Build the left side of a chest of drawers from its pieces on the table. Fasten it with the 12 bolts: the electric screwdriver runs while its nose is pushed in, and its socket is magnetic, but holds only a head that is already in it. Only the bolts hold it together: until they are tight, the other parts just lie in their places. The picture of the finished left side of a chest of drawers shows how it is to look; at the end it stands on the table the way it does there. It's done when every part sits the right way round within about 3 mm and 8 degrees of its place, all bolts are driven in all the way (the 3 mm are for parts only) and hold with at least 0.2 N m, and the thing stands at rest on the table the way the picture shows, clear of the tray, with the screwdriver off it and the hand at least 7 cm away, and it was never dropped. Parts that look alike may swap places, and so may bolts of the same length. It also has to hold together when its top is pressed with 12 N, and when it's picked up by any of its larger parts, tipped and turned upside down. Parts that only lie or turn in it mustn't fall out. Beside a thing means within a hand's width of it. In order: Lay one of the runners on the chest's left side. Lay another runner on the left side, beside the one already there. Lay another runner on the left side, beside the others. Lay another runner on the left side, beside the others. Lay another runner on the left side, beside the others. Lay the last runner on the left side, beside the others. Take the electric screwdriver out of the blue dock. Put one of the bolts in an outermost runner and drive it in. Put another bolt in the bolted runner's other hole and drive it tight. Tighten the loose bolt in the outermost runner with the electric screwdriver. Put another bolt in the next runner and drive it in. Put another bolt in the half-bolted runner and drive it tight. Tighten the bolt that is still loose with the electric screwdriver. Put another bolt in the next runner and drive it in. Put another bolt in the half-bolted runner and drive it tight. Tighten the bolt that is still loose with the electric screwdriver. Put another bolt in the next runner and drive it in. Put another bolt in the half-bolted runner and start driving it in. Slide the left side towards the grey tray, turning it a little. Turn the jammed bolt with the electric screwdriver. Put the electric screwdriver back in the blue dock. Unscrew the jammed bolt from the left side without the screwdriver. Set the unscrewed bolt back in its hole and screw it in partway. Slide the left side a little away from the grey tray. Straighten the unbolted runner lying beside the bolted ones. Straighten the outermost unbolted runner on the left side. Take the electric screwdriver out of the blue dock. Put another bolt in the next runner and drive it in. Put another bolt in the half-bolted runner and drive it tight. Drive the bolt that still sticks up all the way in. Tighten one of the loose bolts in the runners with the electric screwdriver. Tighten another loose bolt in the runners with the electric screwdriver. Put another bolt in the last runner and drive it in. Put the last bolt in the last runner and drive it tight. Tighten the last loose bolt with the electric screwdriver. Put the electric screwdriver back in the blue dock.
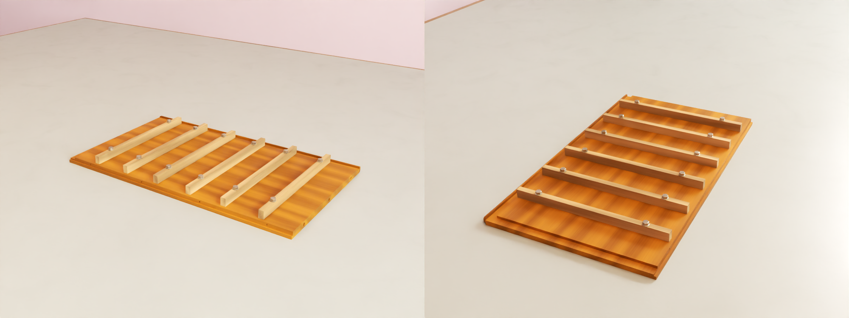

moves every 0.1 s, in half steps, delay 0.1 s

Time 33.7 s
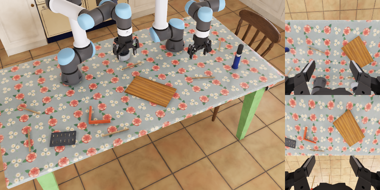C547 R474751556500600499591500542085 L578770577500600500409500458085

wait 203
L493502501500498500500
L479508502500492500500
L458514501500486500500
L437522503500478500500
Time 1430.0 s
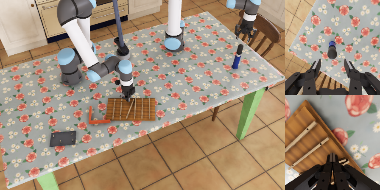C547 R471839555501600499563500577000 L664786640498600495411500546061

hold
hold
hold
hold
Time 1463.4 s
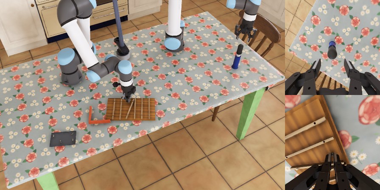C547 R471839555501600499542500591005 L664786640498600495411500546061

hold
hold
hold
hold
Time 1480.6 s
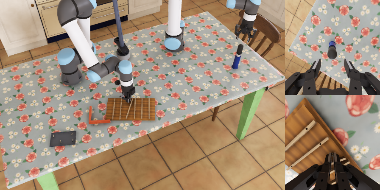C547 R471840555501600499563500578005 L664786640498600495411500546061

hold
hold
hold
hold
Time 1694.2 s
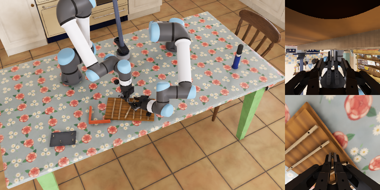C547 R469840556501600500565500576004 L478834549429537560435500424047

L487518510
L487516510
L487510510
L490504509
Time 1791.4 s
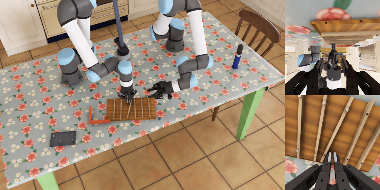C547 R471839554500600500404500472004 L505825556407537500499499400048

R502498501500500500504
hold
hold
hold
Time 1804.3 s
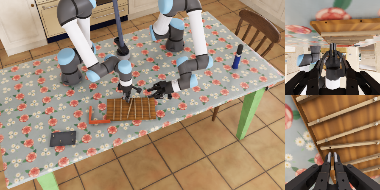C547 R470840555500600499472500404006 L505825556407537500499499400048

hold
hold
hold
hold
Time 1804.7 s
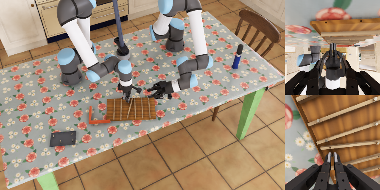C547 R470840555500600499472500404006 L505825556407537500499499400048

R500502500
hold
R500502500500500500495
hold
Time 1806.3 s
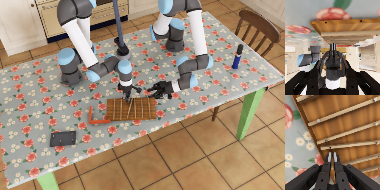C547 R470840555500600500472500404004 L505825556407537500499499400048

hold
R500504500
R500506500
R500508500
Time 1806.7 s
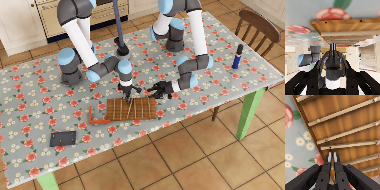C547 R470840555500600499472500404004 L505825556407537500499499400048

hold
hold
hold
R500510500500498500500
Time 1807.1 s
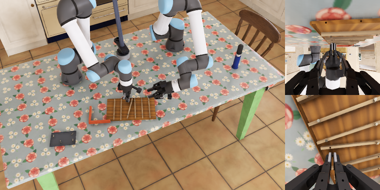C547 R470840555500600499472500404004 L505825556407537500499499400048

R500508500500494500500
R500508500500490500500
R500508500500488500500
R500510500500488500500
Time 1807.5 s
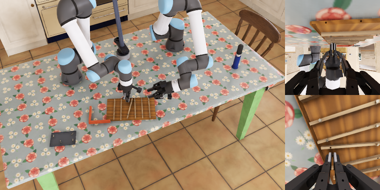C547 R470840555500600499476500403004 L505825556407537500499499400048

R500508500500488500500
R500508500500488500500
R500508500500486500500
R500508500500486500500
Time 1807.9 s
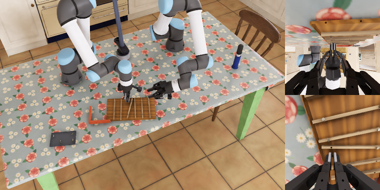C547 R470840555500600499485500401004 L505825556407537500499499400048

R500510500500488500500
R500508500500488500500
R500508500500488500500
R500508500500488500500
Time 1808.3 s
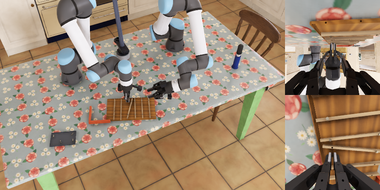C547 R470840555500600500493500400005 L505825556407537500499499400048

R500508500500488500500
R500510500500488500500
R500508500500488500500
R500508500500488500500
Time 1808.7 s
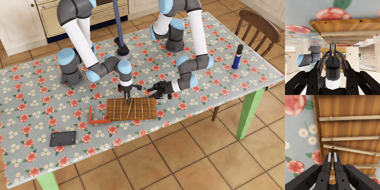C547 R470840555501600500502500400005 L505825556407537500499499400048

R500508500500488500500
R500510500500488500500
R500508500500488500500
R500508500499488502500
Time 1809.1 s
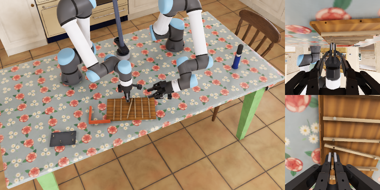C547 R470840555501600500510500401005 L505825556407537500499499400048

R500508500497488501500
R500508500500490500500
R500510500500490500500
R500508500500488500500
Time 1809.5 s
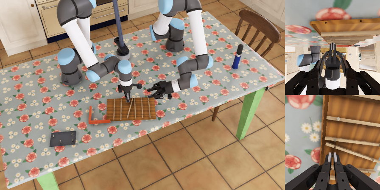C547 R470840555500600500518500402005 L505825556407537500499499400048

R500508500500488500500
R500508500500488500500
R500508500500488500500
R500508500500488500500
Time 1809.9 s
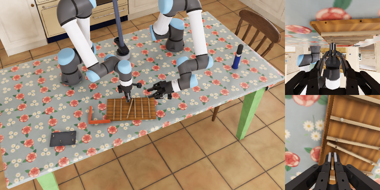C547 R470840555501600500526499403005 L505825556407537500499499400048

R500508500500488500500
R500510500499488502500
R501508498499488502500
R501508498500488500500
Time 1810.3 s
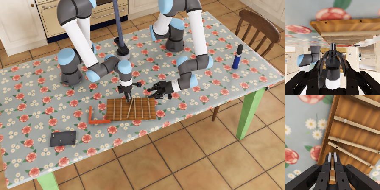C547 R470840555500600500534500406005 L505825556407537500499499400048

R501508498498488499500
R500508500498488499500
R501508498500488500500
R501508498500488500500
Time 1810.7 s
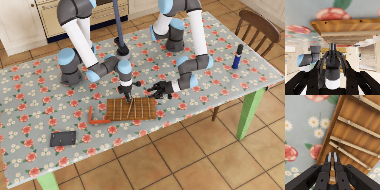C547 R470840555500600500542499409005 L505825556407537500499499400048

R501508498498488499500
R501508498498488499500
R501508498500488500500
R501508498500490500500
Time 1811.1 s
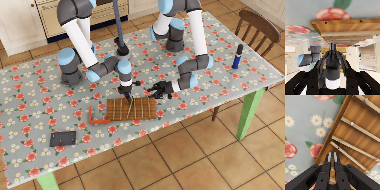C547 R470840555501600500550499413005 L505825556407537500499499400048

R501508498498490499500
R501508498498488499500
R501508498498488499500
R501508498500488500500
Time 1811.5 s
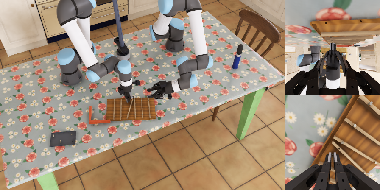C547 R470840555501600500557499418005 L505825556407537500499499400048

R501508498500488500500
R501508498498488499500
R501508498498488499500
R501508498499488502500
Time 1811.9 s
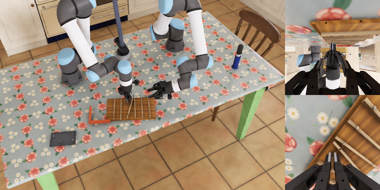C547 R470840555501600500563499423005 L505825556407537500499499400048

R501506498499488502500
R501506498498492499500
R501506498498496499500
hold
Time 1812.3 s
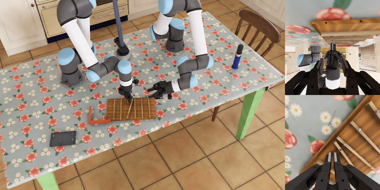C547 R470840555501600500568499427005 L505825556407537500499499400048

hold
hold
hold
hold
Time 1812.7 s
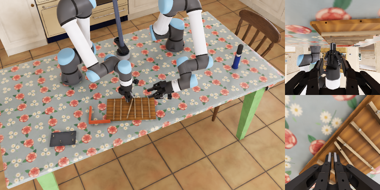C547 R470840555500600500569499427005 L505825556407537500499499400048

hold
hold
hold
hold
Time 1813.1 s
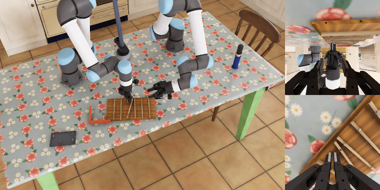C547 R470840555500600500569499427005 L505825556407537500499499400048

hold
hold
hold
hold
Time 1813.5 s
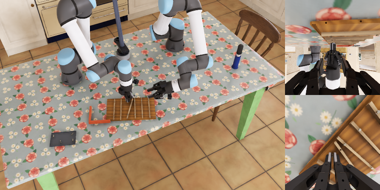C547 R470840555500600500569499427005 L505825556407537500499499400048

hold
hold
hold
hold
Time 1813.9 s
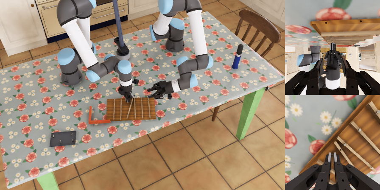C547 R470840555500600500569499427005 L505825556407537500499499400048

hold
hold
hold
hold
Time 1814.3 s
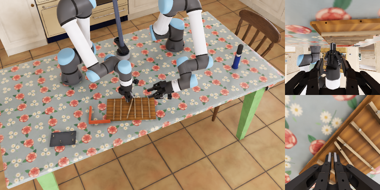C547 R470840555500600500569499427005 L505825556407537500499499400048

hold
hold
hold
hold
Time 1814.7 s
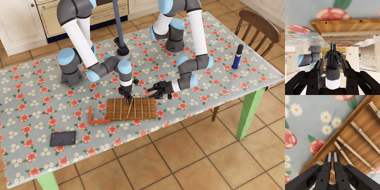C547 R470840555500600500569499427005 L505825556407537500499499400048

hold
hold
hold
hold
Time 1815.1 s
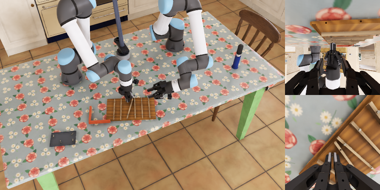C547 R470840555500600500569499427005 L505825556407537500499499400048

hold
hold
hold
hold
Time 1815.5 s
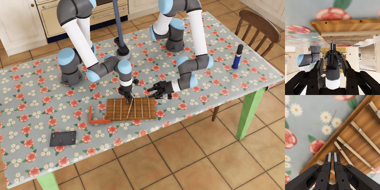C547 R470840555500600500569499427005 L505825556407537500499499400048

hold
hold
hold
hold
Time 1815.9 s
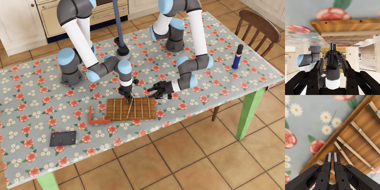C547 R470840555500600500569499427005 L505825556407537500499499400048

hold
hold
hold
hold
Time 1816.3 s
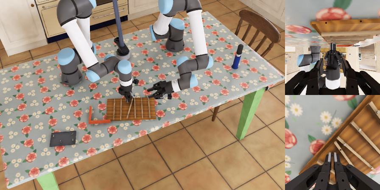C547 R470840555500600500569499427005 L505825556407537500499499400048

hold
hold
hold
hold
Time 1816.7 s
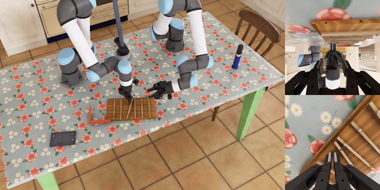C547 R470840555500600500569499427005 L505825556407537500499499400048

hold
hold
hold
hold
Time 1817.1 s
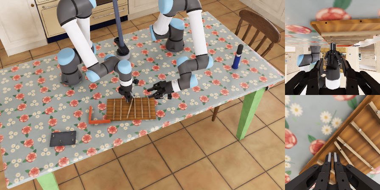C547 R470840555500600500569499427005 L505825556407537500499499400048

R501508498
hold
hold
hold
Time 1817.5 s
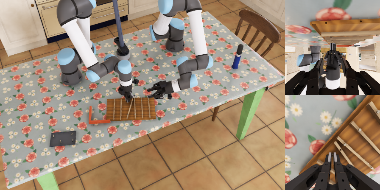C547 R470840555500600500569499427005 L505825556407537500499499400048

R501508498500498500500
R501508498500494500500
R501506498500492500500
R501508498498492499500
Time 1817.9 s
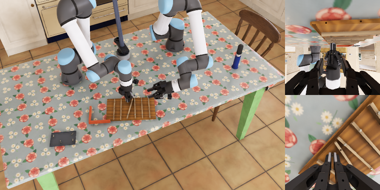C547 R470840555500600500571500429005 L505825556407537500499499400048

R501508498498492499500
R501508498498492499500
R501508498498492499500
R501506498500490500500
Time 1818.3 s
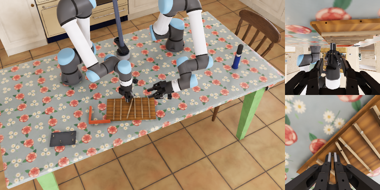C547 R470840555501600500575499434005 L505825556407537500499499400048

R503508499500492500500
R503508499498492499500
R503508499498492499500
R501506498498490499500
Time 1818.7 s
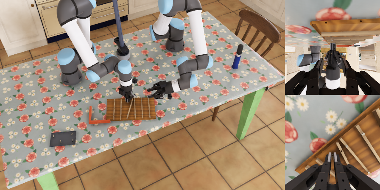C547 R470840555500600499579499438005 L505825556407537500499499400048

R501506498500490500500
R501508498500492500500
R503508499498492499500
R503508499498490499500
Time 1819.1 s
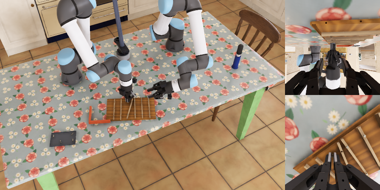C547 R470840555500600500582500443005 L505825556407537500499499400048

R503508499500490500500
R503506499500492500500
R503508499498492499500
R503508499498490499500
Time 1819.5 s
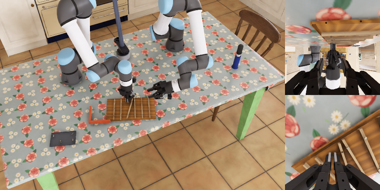C547 R470840555500600500586500448005 L505825556407537500499499400048

R503508499501492498500
R503506499501492498500
R503508499498490499500
R503508499498490499500
